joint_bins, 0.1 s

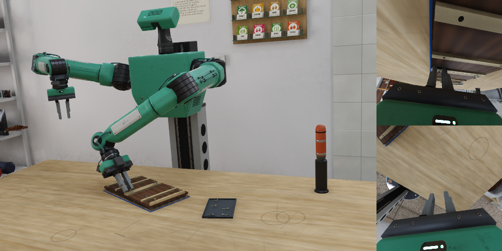R joints 119 61 -111 120 -75 87 12, 482 -293 272, -1 0 -100, 70 -71 -1, 24. L joints 89 7 -120 81 69 -94 -36, 639 108 36, 25 61 -75, -91 41 3, 13. Torso joints 597. Base. Camera 1797 937 528, -88 -43 -19, -42 90 -8

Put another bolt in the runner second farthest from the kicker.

128 128 128 128 128 128 128 57 130 129 130 130 130 126 128 30 128 128 128 128
